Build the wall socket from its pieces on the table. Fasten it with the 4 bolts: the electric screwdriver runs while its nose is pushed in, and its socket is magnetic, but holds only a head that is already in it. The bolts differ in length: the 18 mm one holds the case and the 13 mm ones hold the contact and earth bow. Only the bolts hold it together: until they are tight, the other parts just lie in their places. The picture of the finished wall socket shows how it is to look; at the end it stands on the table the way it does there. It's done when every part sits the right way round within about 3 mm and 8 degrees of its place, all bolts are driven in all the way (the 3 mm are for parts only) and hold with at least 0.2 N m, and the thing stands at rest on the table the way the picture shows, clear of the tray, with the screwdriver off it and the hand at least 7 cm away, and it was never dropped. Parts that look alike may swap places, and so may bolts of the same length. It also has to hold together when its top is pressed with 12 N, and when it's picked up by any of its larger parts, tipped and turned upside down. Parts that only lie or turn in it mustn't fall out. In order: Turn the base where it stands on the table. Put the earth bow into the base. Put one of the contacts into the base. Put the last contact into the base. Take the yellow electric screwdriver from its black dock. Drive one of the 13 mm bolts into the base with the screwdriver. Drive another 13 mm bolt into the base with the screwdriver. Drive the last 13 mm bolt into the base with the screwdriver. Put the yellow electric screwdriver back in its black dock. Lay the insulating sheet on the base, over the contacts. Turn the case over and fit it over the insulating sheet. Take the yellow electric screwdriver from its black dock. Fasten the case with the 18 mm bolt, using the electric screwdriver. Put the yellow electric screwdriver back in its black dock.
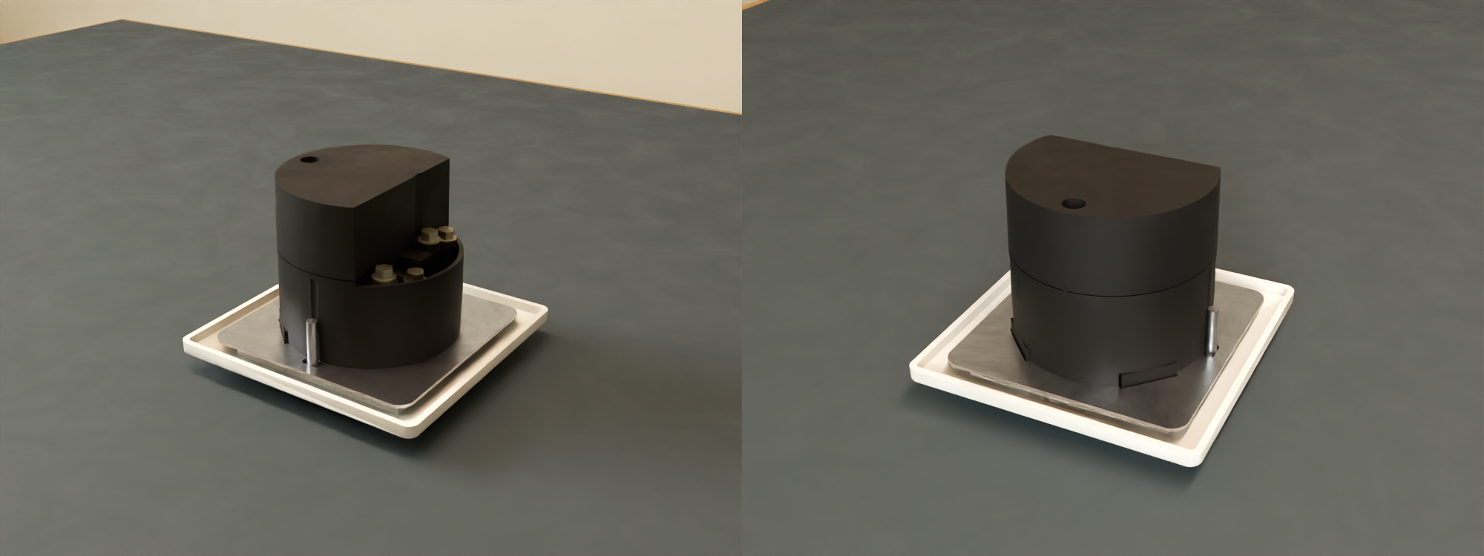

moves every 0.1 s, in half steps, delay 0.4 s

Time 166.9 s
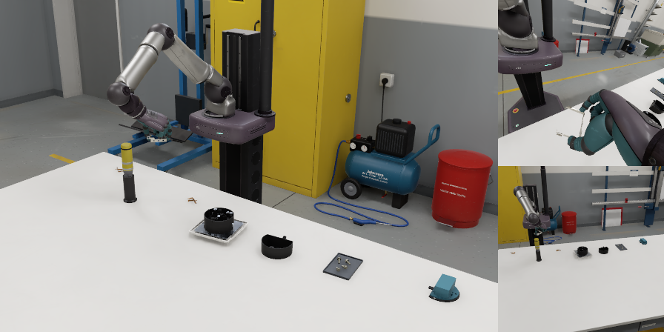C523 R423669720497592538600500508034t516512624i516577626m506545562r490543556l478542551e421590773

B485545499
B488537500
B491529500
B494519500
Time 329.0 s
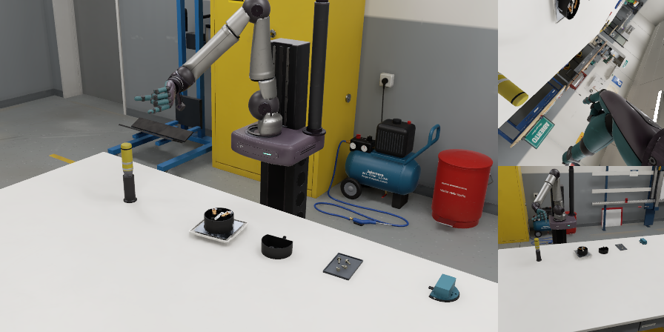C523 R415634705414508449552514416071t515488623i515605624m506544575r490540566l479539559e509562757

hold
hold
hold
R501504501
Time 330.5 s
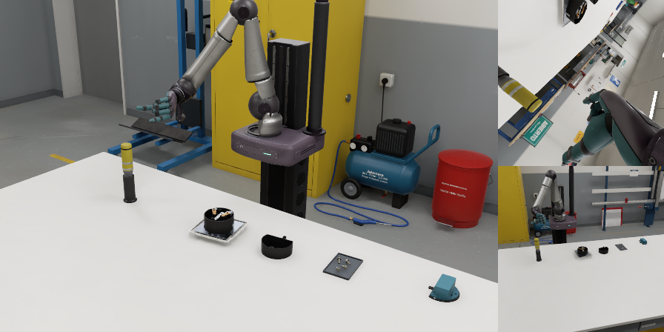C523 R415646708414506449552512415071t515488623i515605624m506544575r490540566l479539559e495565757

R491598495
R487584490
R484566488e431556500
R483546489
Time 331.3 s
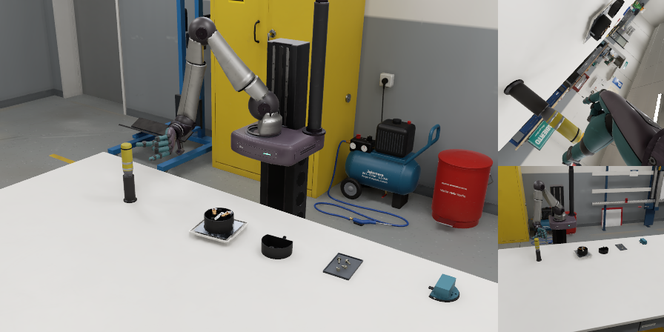C523 R413678707414506449552512415071t515488623i515605624m506544575r490540566l479539559e460583755

hold
hold
hold
hold
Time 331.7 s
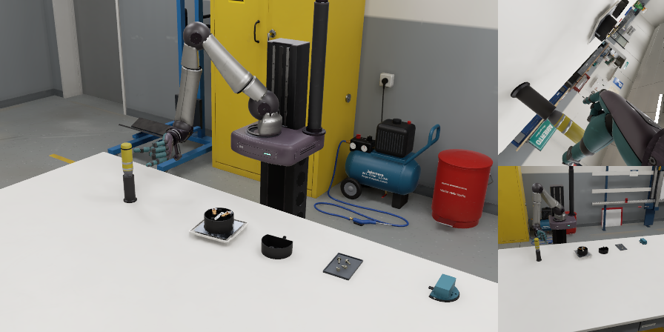C523 R411683705414506449552513415071t515488623i515605624m506544575r490540566l479539559e456586756

Ri502501500m500500511r500499505l500499502
Ri504501500m499509531r500500524l501497515
Ri505501500m498537546r498527550l499510539
Rm498559537r498554549l494544546
Rm499551517r498563527l492565525
Rm500528502r500535507l492553503
Rm500510499r500516498l499524494
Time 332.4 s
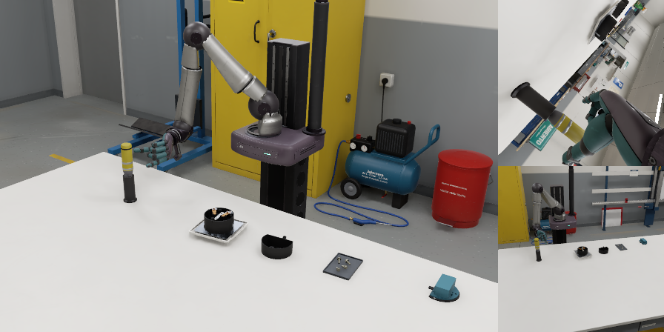C523 R411683705414506449552513415073t515488623i518606624m505547598r490538583l480536569e456586756

Rm500503500r500507499l501508496
hold
Rl500502499
Rl500501500
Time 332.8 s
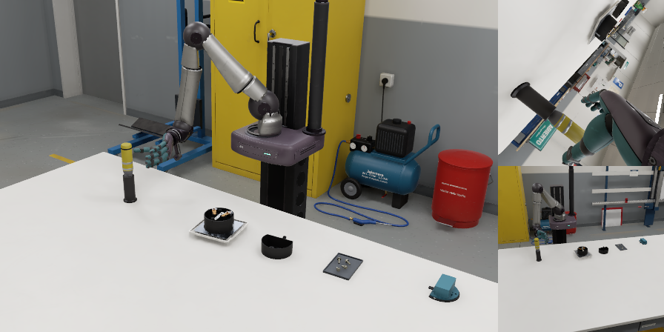C523 R411682705414506449552513415096t515488623i521604625m504604625r488600623l471600604e456586756

hold
hold
hold
hold
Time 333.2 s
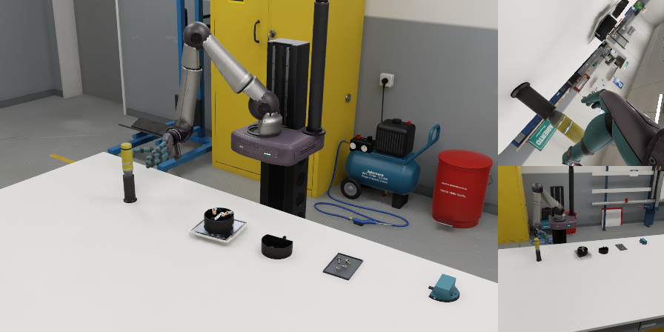C523 R411682705414506449552513415096t515488623i521604625m504606625r487606622l472604602e456586756

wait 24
R499498499
R491498495
R484500488
R471500481
R458502471
R444502463
R435502458
R431502456
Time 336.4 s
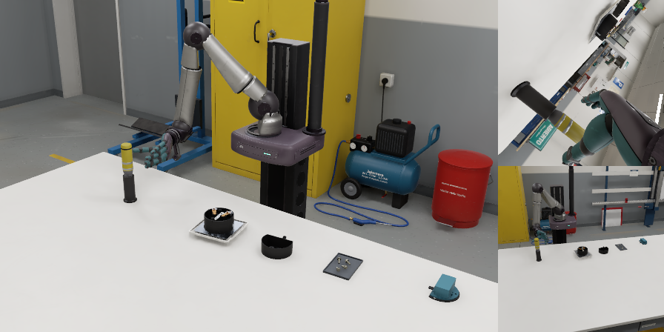C523 R410682704414506449552513415096t515488623i521604625m504606625r487606622l472604602e456586755

R434504459
R440504462
R448502467
R461502474
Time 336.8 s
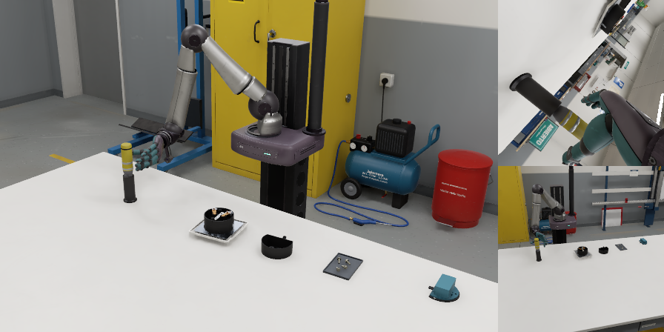C523 R401683699414506448552512415096t515488623i521604625m504606625r487606622l472604602e454588753

R471500481
R483500489
R490500493
hold
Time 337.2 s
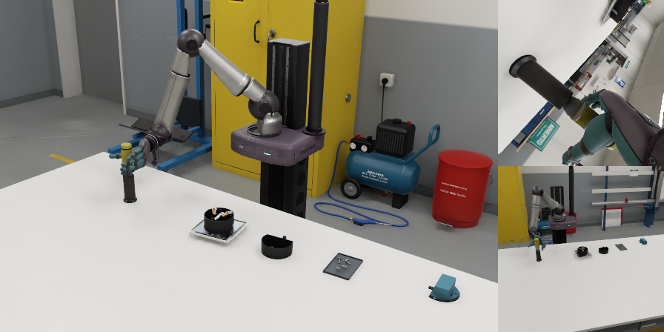C523 R391684692414506449552512415096t515488623i521604625m504606625r487606622l472604602e451592750

R500498500
hold
hold
hold
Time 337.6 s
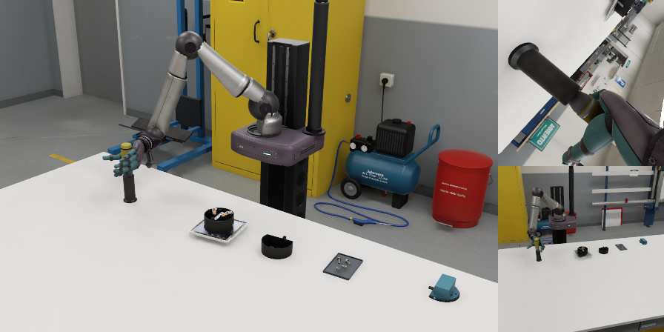C523 R387684690414506449552512415096t515488623i521604625m504606625r487606622l472604602e450593748

hold
Rt501502501i501494502m500499500
Rt506517504i501465500m500479499r500492501l500498501
Rt513547500i500438477m501445481r501458495l501481506
Rt514566486i499445446m501439454r502435468l505445497
Rt513556477i500476445m501460443r503444444l506435468
Ri500499466r502475445l505459446
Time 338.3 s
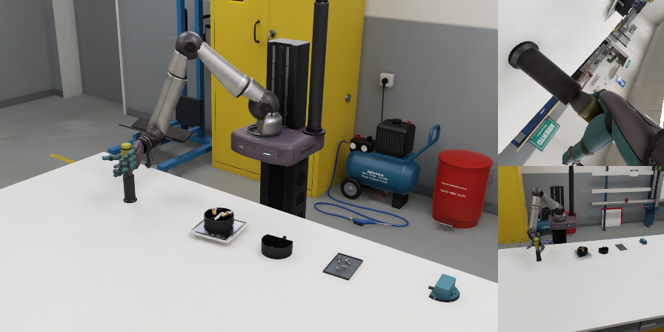C523 R386684690414506449552512415096t515488623i521603625m504606625r487606622l472604602e450593748

Rt504516486i500503486m500499483r501496472l500488460
Rt501510491i500503487m500501485r500501485l500503480
Rt500509492i500504485m501502484r500502484l500503481
Rt500507493i500505484m501502483r500503483l500504479
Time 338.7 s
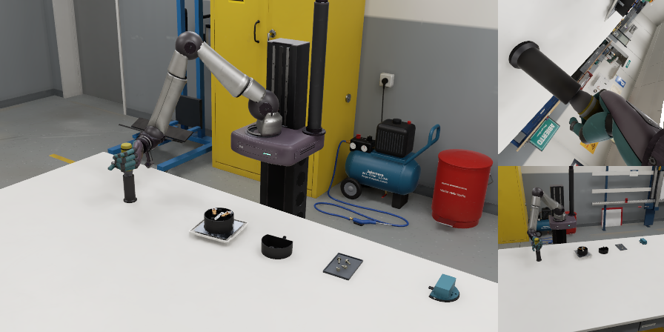C523 R386684690414506449552513415000t531550615i521538580m505541582r489540591l477549598e450593748

R507500498500502497500t499509493i500506483m501503482r500503481l500505478
Rt500510493i500506482m500503481r500504480l500506477
Rm500504480r499505479l500506476
Rt501510494i500506482m500505479r499506478l500506475
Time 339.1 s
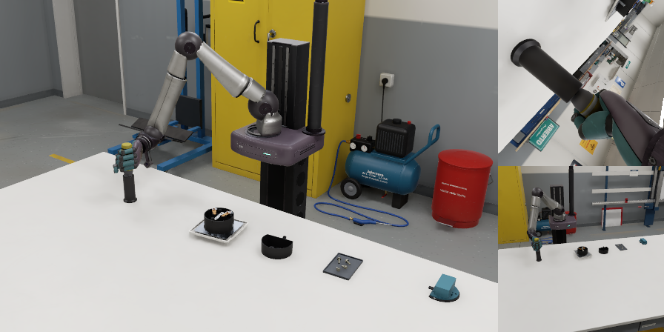C523 R386684690415505448552513416000t534560604i520539577m505539577r490535575l478535574e450593748

Rt501511494m500506479r499506477l500508474
Ri500506481m500506478r500506477
Rt501512493r500506476l499509473
Ri500505480m500506477
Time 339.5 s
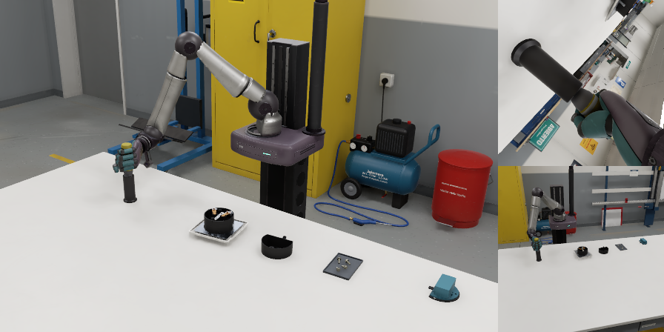C523 R386684690415506448552513416000t533561602i520538577m505538577r490534574l478534573e450593748

Rt501511494r499509476l499509474
Ri500505479m500506478r499508474l499509473
R510498498t501512493m500506476l499510474
R508494497i500505478m500506477r499509473l499509472
